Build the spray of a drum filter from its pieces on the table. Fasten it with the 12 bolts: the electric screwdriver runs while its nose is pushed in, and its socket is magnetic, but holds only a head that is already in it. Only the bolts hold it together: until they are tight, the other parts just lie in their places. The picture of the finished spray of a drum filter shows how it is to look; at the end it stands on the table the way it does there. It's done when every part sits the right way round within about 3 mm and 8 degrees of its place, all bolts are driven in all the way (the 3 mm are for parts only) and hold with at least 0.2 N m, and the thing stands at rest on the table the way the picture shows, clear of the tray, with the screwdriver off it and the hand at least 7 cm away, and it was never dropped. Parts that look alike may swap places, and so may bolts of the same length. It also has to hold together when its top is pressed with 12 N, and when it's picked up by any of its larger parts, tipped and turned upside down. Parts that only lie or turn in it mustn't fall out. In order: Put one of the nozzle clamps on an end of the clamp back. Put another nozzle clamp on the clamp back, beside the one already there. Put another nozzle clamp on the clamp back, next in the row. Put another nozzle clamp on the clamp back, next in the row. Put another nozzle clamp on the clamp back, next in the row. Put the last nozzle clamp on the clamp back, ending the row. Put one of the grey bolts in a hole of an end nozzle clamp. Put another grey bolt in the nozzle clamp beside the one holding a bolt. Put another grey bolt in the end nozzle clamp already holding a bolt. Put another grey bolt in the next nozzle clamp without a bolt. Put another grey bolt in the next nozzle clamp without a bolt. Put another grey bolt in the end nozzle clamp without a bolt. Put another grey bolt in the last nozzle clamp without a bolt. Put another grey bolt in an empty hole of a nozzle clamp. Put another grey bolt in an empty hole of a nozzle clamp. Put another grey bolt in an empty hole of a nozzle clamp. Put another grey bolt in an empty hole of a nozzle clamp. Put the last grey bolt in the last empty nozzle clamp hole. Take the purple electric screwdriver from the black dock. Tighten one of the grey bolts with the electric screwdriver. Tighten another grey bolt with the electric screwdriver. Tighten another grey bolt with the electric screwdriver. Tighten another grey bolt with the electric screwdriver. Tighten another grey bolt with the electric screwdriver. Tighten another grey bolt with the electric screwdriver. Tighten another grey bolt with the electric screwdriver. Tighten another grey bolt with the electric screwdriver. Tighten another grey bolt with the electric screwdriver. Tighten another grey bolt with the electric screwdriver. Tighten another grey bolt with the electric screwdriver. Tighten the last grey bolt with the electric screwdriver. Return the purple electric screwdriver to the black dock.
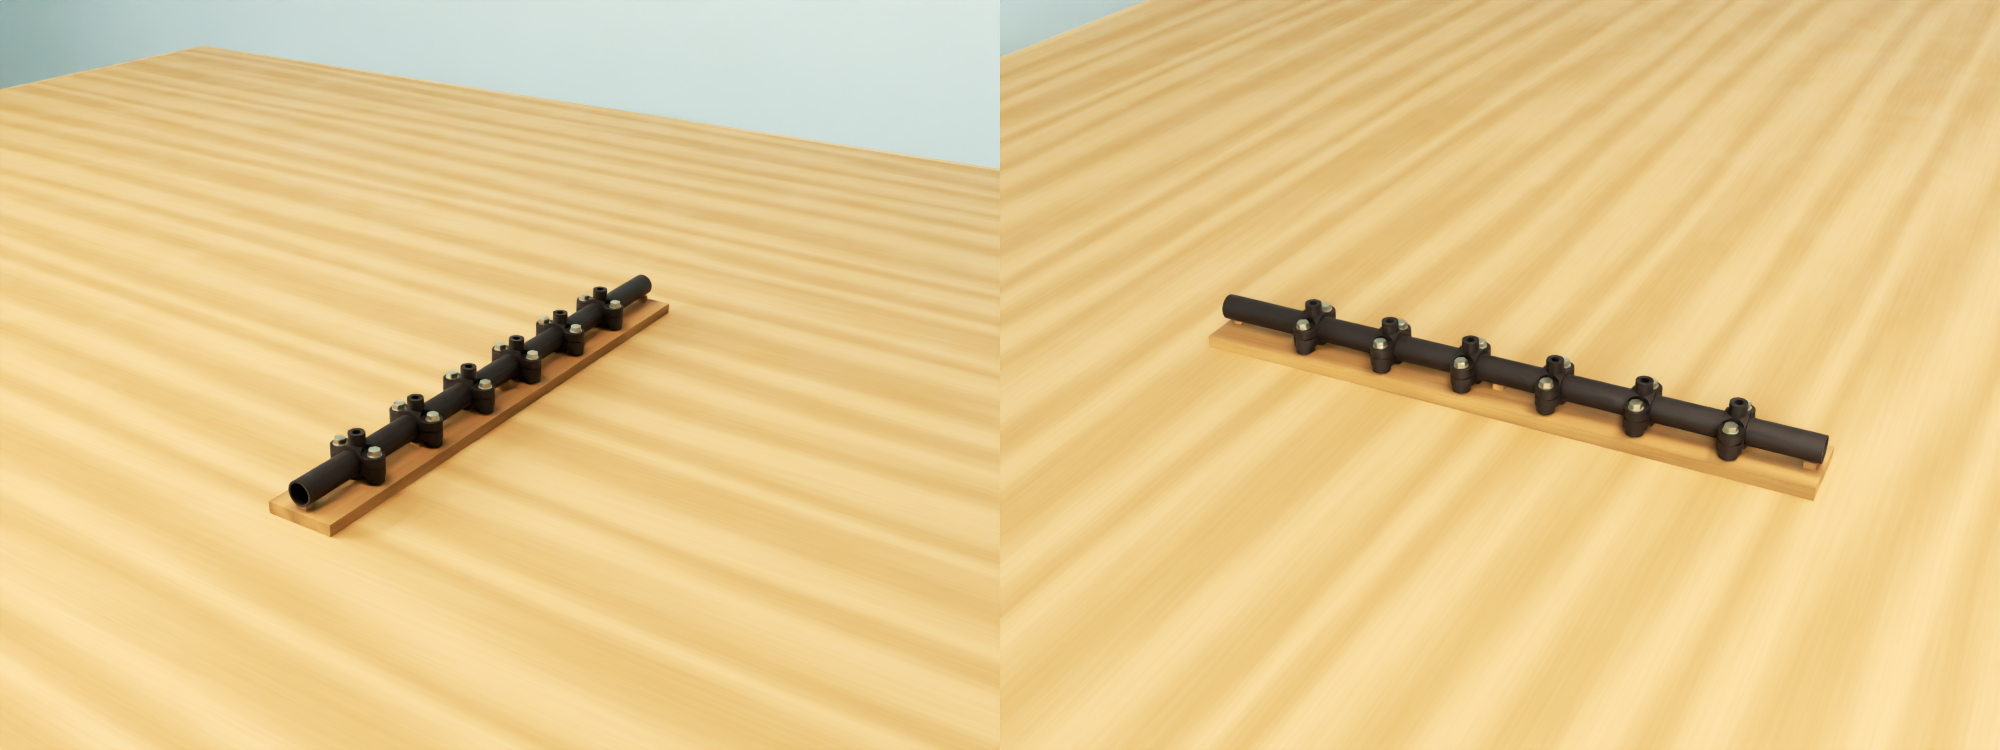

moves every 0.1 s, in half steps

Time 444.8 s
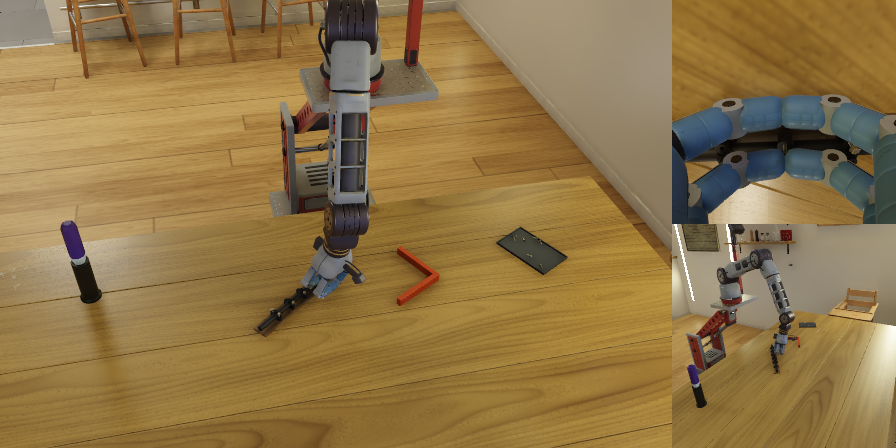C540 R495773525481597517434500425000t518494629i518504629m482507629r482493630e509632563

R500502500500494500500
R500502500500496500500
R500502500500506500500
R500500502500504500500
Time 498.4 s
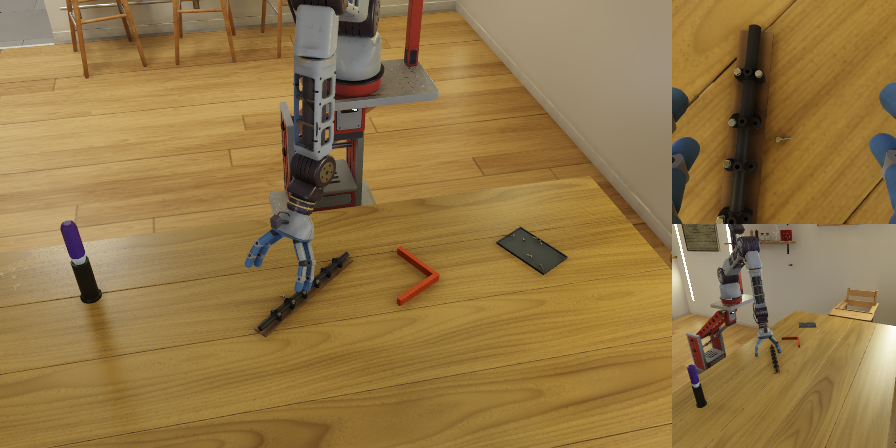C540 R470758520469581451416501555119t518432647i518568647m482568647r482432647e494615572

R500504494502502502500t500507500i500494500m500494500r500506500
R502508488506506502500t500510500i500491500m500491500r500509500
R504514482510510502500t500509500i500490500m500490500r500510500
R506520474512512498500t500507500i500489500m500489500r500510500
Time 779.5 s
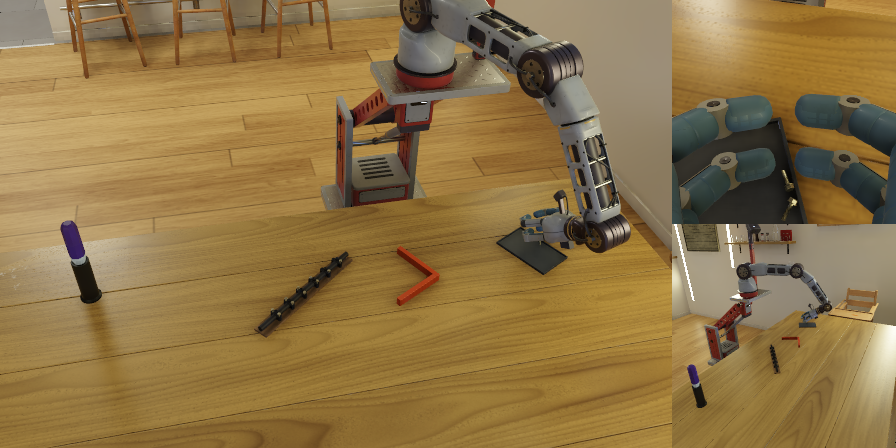C540 R627768578460552575588500547012t518486630i518514630m482514631r482486631e618665584

R500506490500482500500
R500506490500484502500
R500504492500482502500
R502504490500482500500
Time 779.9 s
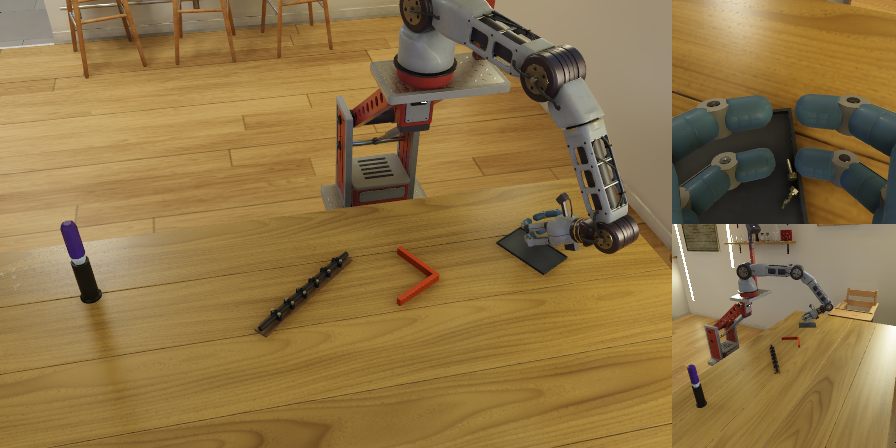C540 R626769576451552570582500557012t518486630i518514630m482514631r482486631e621668586

R500504490500482500500
R498508492500486500500
R500510496
R500510500
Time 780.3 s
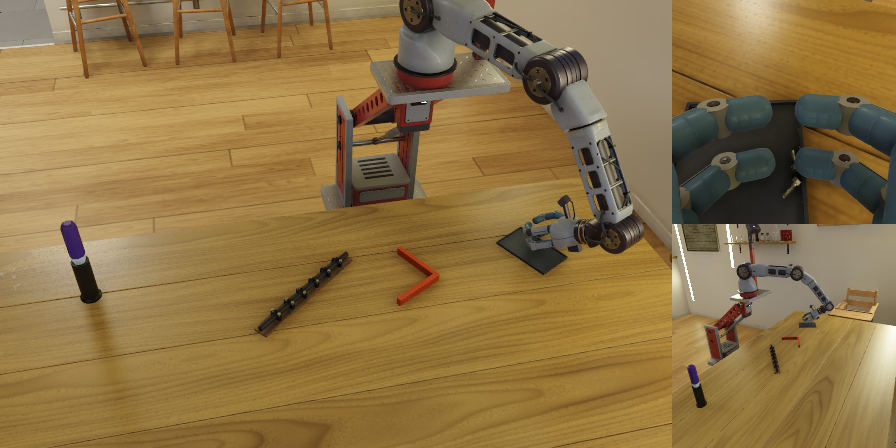C540 R626771574446552566577500563012t518486630i518514630m482514631r482486631e623670587

R500508500
R500504500
R500504500
hold
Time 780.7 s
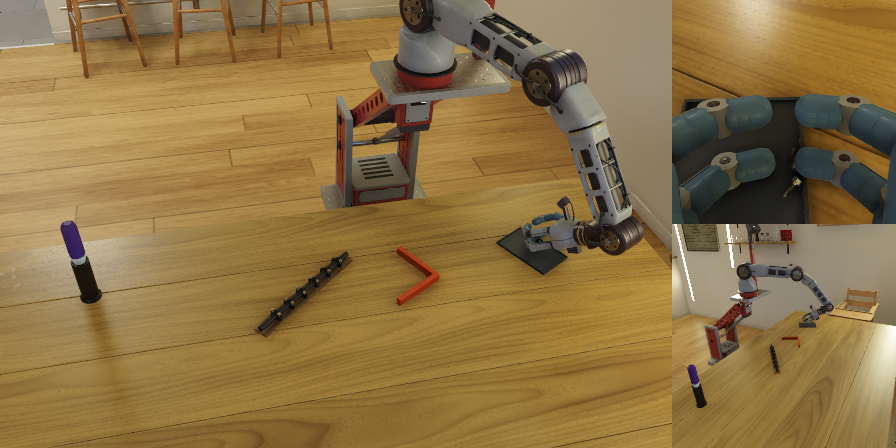C540 R626772574446552566577500563012t518486630i518514630m482514630r482486631e623672587

R500502500
R500502500
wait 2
R500500500
Rm500500501
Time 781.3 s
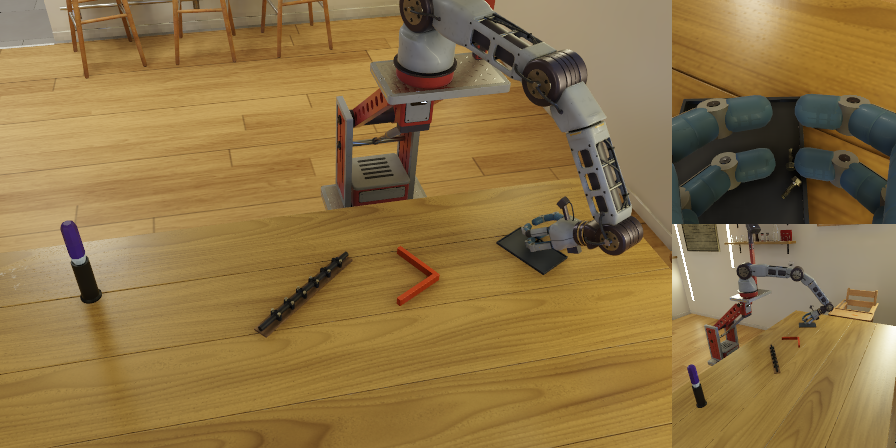C540 R626772574446552566577500563012t518486630i518514630m482514631r482486631e623672587

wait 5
R500500500
R500498500
R496498498m500501500
R492500494
R488500490
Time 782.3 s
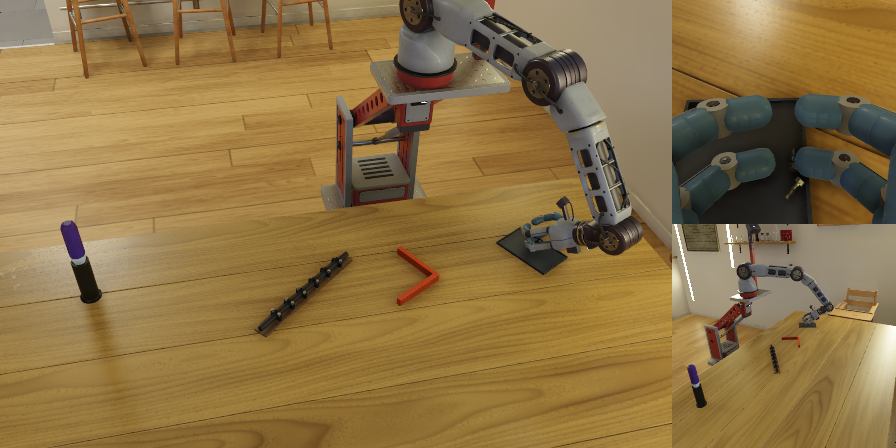C540 R626771574446552566577500563012t518486630i518514630m482514631r482486631e623671587

R486500488
R486498488
R488500490m500499500
R488500490
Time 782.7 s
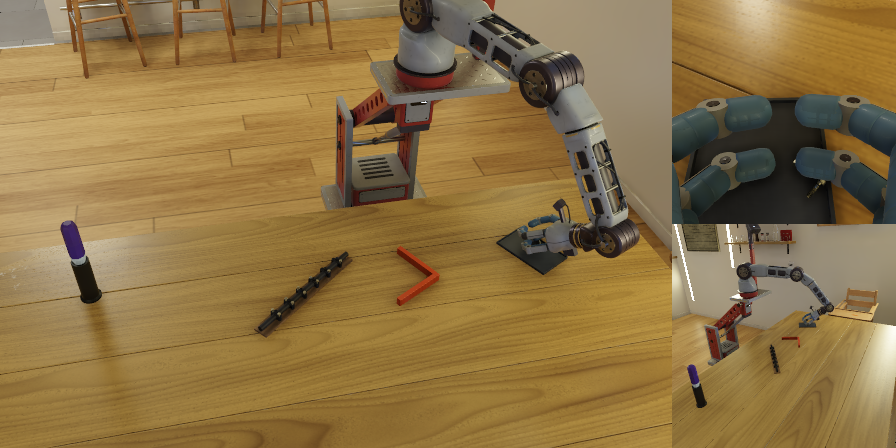C540 R623771572446552566577500563012t518486630i518514630m482514631r482486631e621672586

R488500490
R490494492
R494484500
R492474514
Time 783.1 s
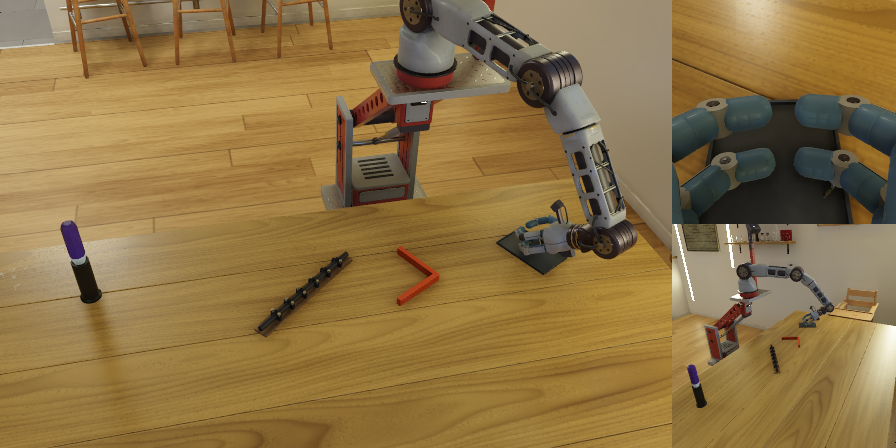C540 R621770570446552566577500563012t518486630i518514630m482514631r482486631e620671585

R484468530
R484474530
R492486518
R498496504
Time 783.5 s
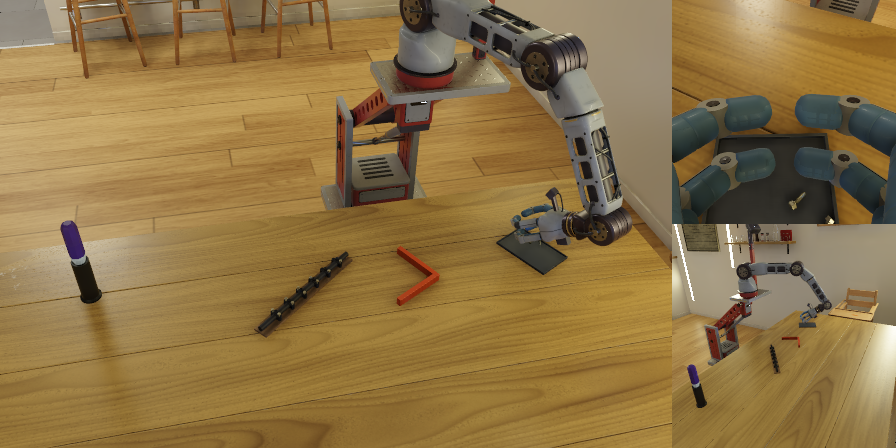C540 R618765575446552566577500563012t518486630i518514630m482514631r482486631e620661585

hold
hold
hold
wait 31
R500498500
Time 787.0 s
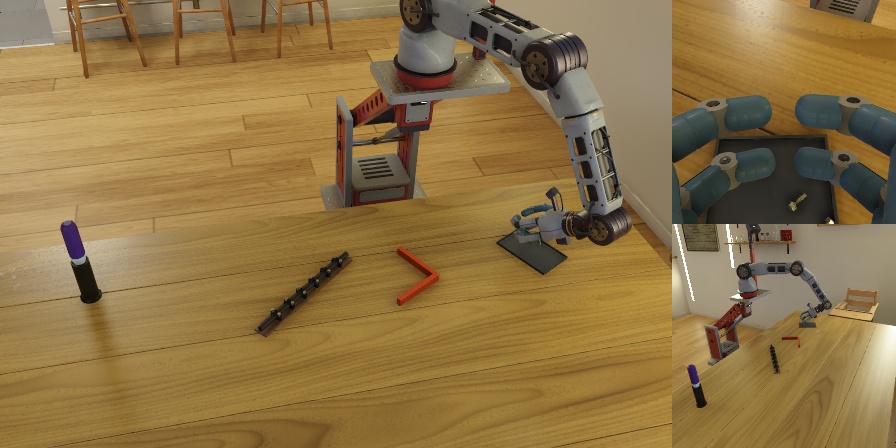C540 R618765575446552566577500563012t518486630i518514630m482514631r482486631e620661585

R500494500
R502488500500504498500
R504484502498512498500
R504484502496524498500
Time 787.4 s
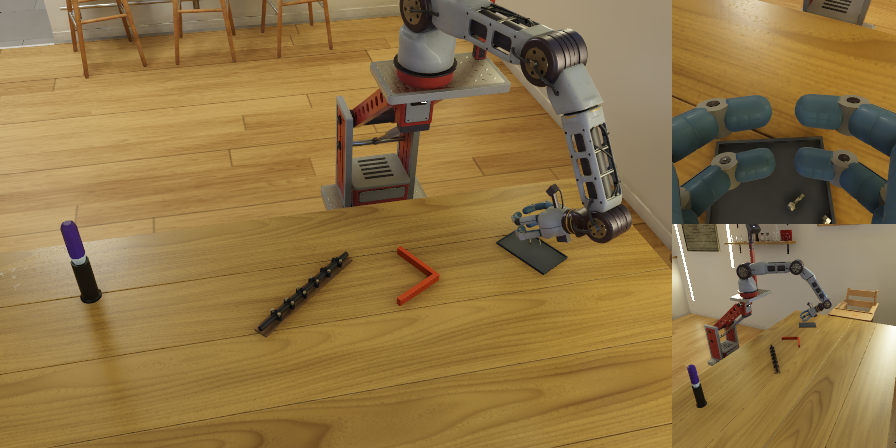C540 R619763575450553568580500559012t518486630i518514630m482514631r482486631e619658585

R508490502496538496500
R512498502498550496500
R516506502498562496500
R518510502500568498500
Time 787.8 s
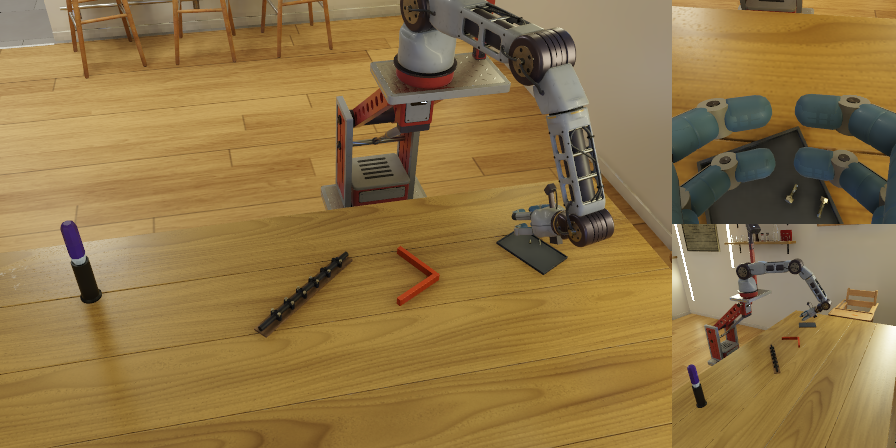C540 R623763576478556580596499527012t518486630i518514630m482514631r482486631e611656581

R516512500502568498500
R516514498504562500500
R512514496506552502500
R510514496506536502500
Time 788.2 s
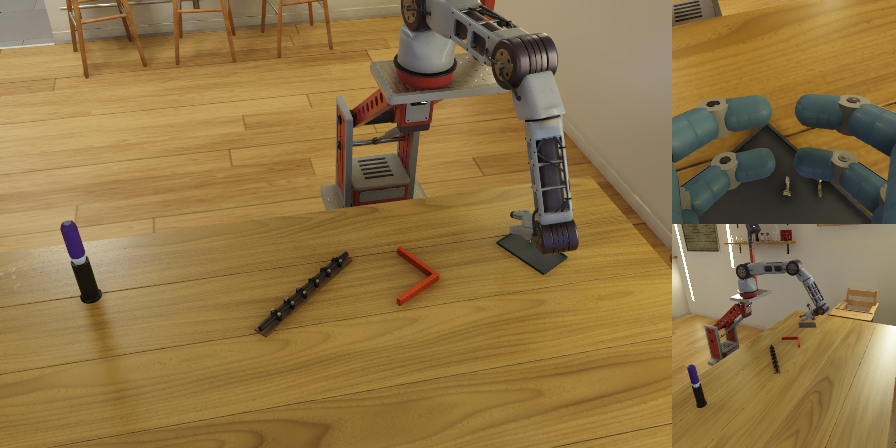C540 R627765576511553584599500488012t518486630i518514630m482514631r482486631e601656576

R504512498502520500500
R502508500500510500500
hold
hold
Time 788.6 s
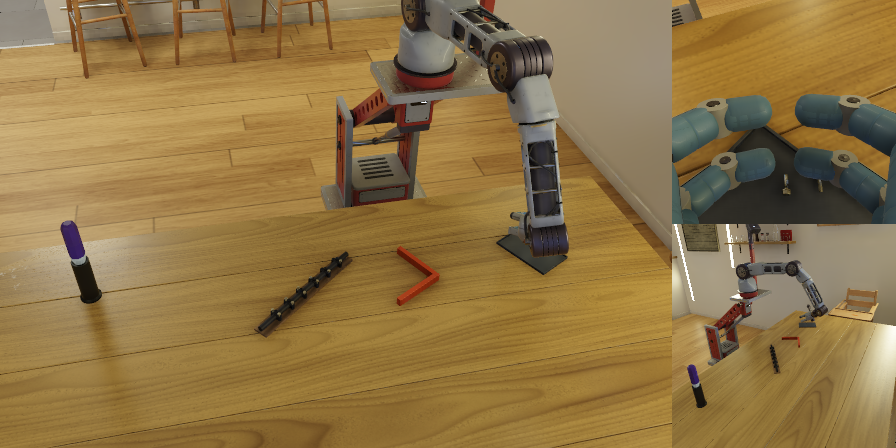C540 R627767576516552584598500481012t518486630i518514630m482514631r482486631e599657575

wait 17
R500504496
R500508492500498500500
R498510492500496500500
R498508492500496500500
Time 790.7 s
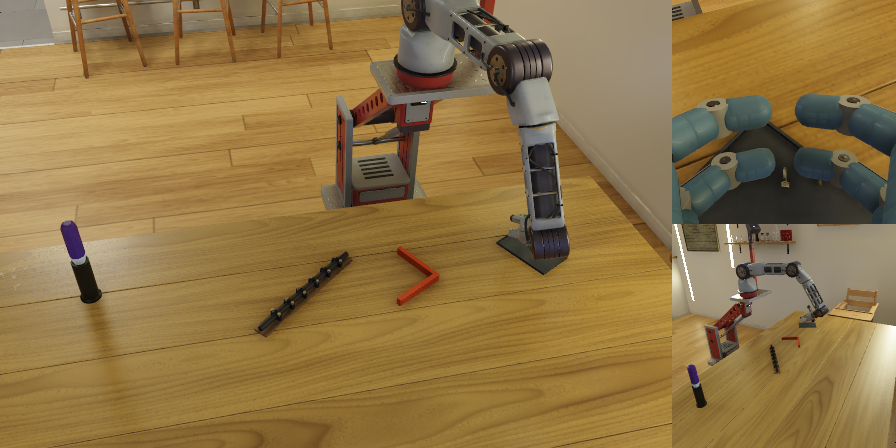C540 R627768575515552584598500482012t518486630i518514630m482514631r482486631e599659575

R498508492500496500500
R498508490500496500500
R498508492500496500500
R498506490500496500500
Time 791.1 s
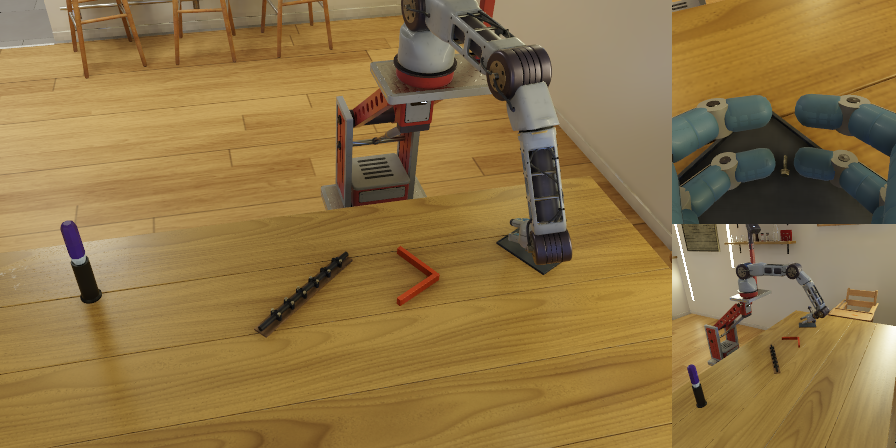C540 R627769573513552584599500485012t518486630i518514630m482514631r482486631e599663575

R500506490500494500500
R500508490
R500510494
R498510498
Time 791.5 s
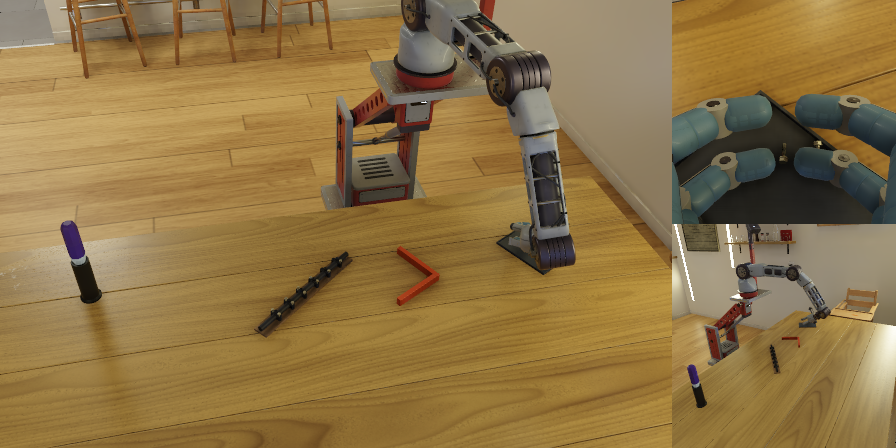C540 R626771571511552584599500488012t518486630i518514630m482514631r482486631e599666575

R500508500
R500508500
hold
R500504500
